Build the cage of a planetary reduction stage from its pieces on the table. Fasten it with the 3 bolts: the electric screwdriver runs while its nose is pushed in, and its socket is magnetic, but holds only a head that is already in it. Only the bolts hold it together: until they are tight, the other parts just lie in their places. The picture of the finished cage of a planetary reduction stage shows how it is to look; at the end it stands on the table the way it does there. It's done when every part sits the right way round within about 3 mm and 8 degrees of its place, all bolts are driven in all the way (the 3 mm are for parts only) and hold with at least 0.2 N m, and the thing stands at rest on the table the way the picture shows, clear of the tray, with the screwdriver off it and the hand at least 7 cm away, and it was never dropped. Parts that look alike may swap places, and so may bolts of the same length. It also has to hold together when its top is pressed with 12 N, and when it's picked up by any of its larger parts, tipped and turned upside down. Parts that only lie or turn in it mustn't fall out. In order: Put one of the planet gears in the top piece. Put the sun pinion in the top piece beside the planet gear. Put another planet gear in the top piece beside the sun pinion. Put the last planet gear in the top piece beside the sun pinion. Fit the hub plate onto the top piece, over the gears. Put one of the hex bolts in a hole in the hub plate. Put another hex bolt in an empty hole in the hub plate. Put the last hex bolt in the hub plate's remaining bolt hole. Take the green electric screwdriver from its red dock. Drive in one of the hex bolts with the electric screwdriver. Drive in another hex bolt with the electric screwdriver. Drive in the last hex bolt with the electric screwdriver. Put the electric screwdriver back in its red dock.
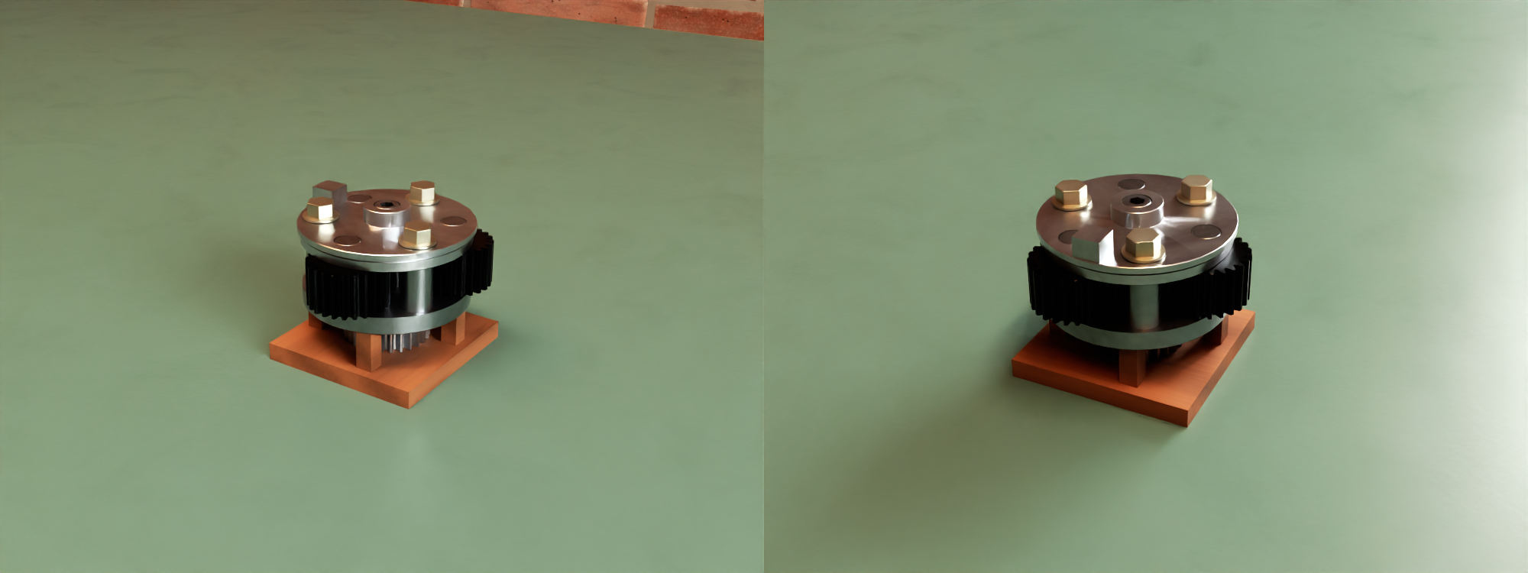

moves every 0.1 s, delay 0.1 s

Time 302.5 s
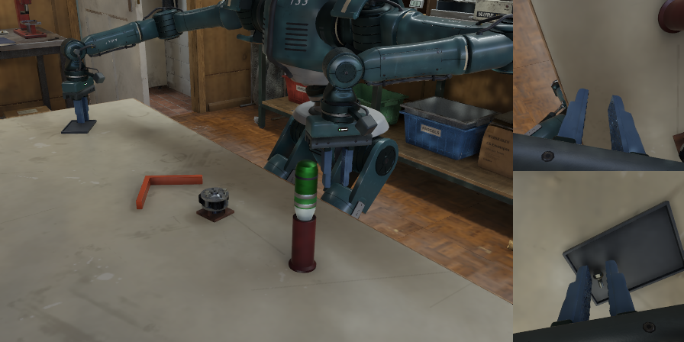C523 R367621632501600500481500402017e431552667 L536599468501600501401501484024e610536474

R500505500500500500500
hold
R500500500500500500500
hold
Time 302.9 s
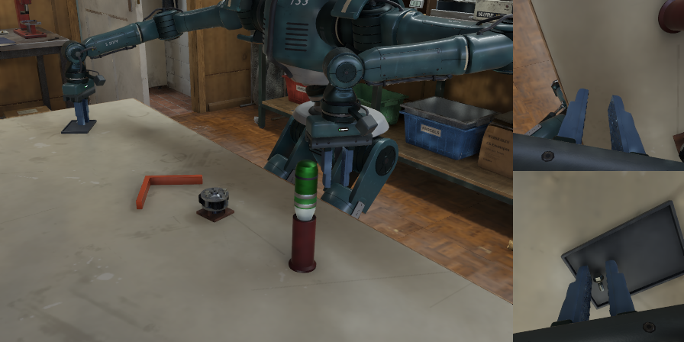C523 R367622632500600500480500402017e431552667 L536599468501600501401501484024e610536474

hold
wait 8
R500500500500500500495
hold
R500500500500500500496
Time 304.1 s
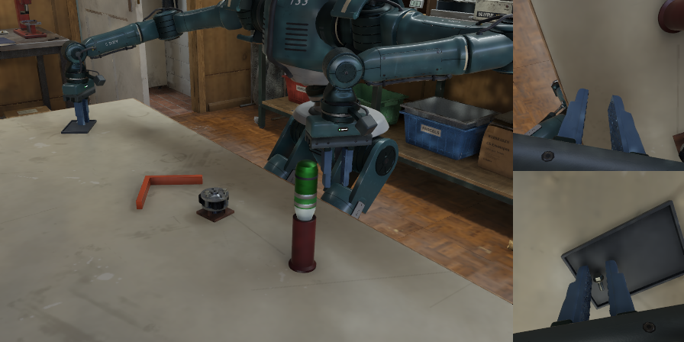C523 R367622632500600501480500402012e431552667 L536599468501600501401501484024e610536474

R500500500500500500496
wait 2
R500498500500500500497
R500494500
R501488498
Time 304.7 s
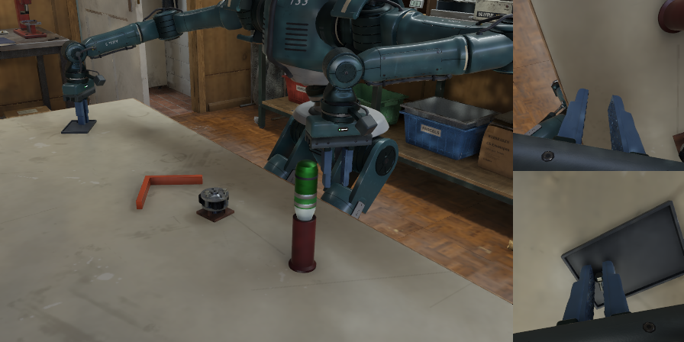C523 R367622632500600501480501402011e431552667 L536599468501600501401501484024e610536474

R504482495499501499500
R511480488497502498500
R520481479494504497500
R528484470492505496500
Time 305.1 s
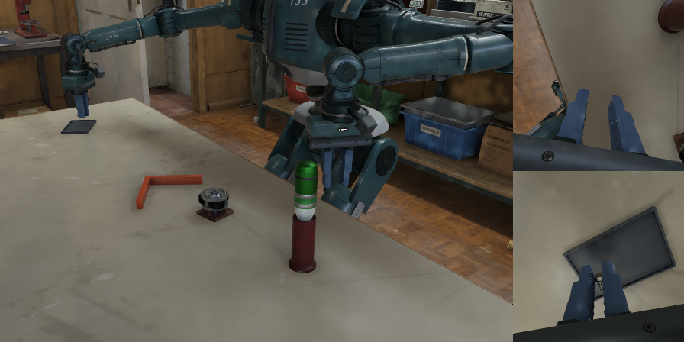C523 R369615629501600498479499402011e431550669 L536599468501600501401501484024e610536474

R534487463490507495500
R537490458489508494500
R537491458490508493500
R538491457490507492500
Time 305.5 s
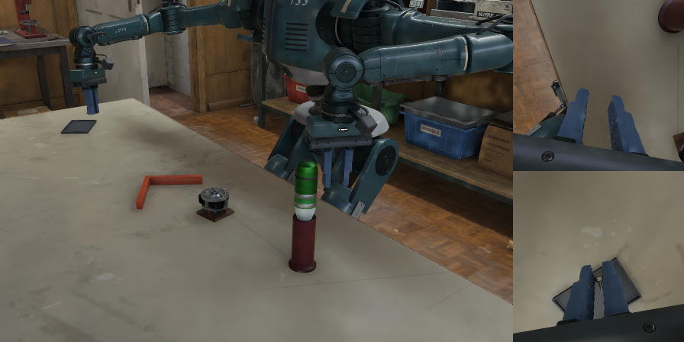C523 R384609612507598483467486406011e434549673 L536599468501600501401501484024e610536474

R538490457489507492500
R538490457489507492500
R537492459490507492500
R537494459490507492500
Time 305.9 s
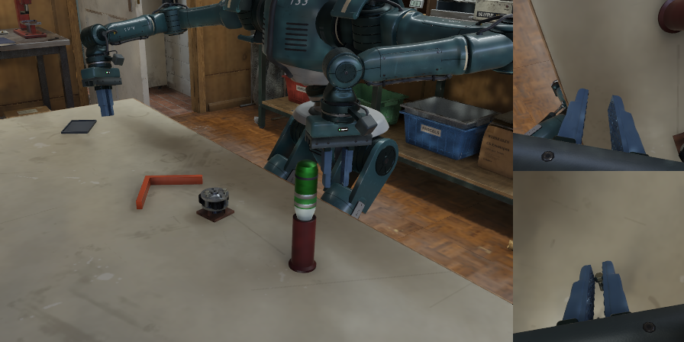C523 R400605594515593467456477413011e434550673 L536599468501600501401501484024e610536474

R538496459490507492500
R538497459490507491500e497505494
R537498459490507491500
R538498458490506491500
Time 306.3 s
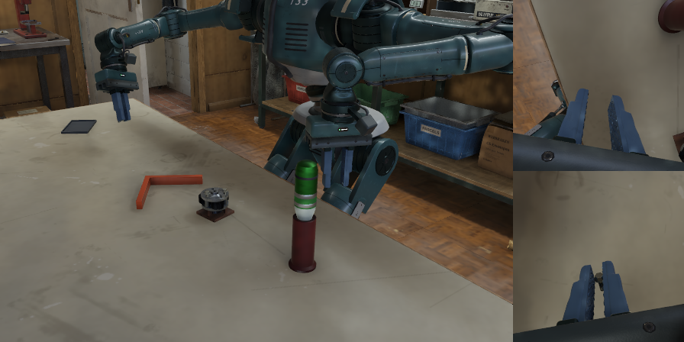C523 R416603576521585453444471423011e433553670 L536599468501600501401501484024e610536474

R539499458490506490500
R538499459491506490500
R538498459491506490500
R537497459491505490500
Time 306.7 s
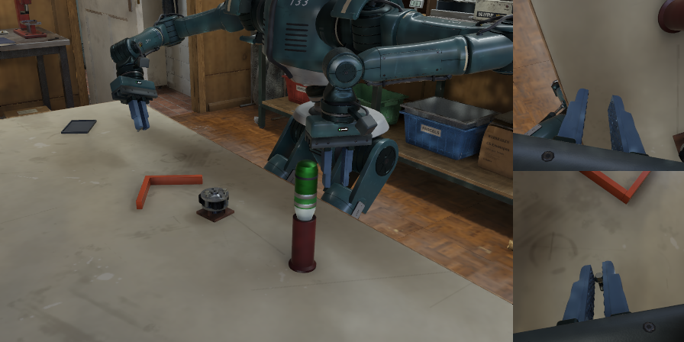C523 R432603557528574439433470432011e431560664 L536599468501600501401501484024e610536474

R537497459491505490500
R538497458491505490500
R538497459491505489500e499518473
R537497460492505489500
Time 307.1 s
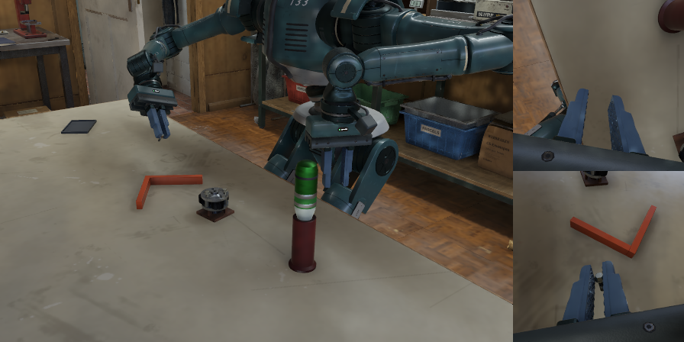C523 R446601541532563429425471441011e430566656 L536599468501600501401501484024e610536474

R537496460492504489500
R538495460491504489500
R536494460491504489500
R536494460492504489500
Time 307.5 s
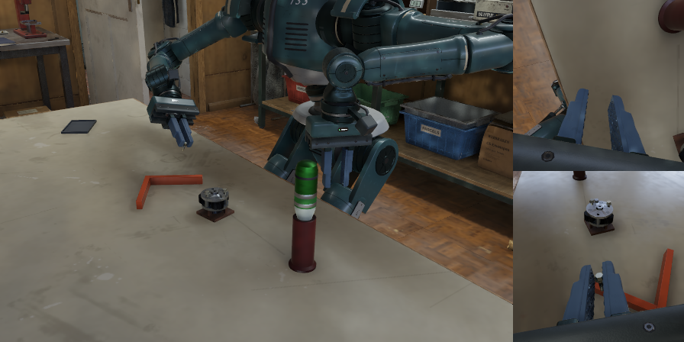C523 R464599522537545419416478450011e432578639 L536599468501600501401501484024e610535474

R536495460492503489500
R535496462492503489500
R532498464493502489500
R527502470494502491500
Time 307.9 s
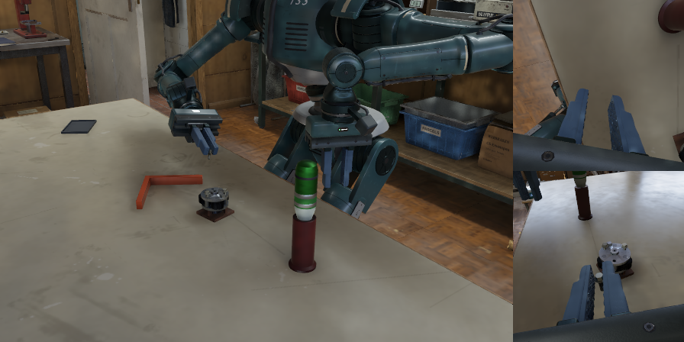C523 R479597504540529413411487456011e441589624 L536599468501600501401501484024e610535474

R519508478496502494500
R511511488498501497500
R505510495499500499500
R501507499
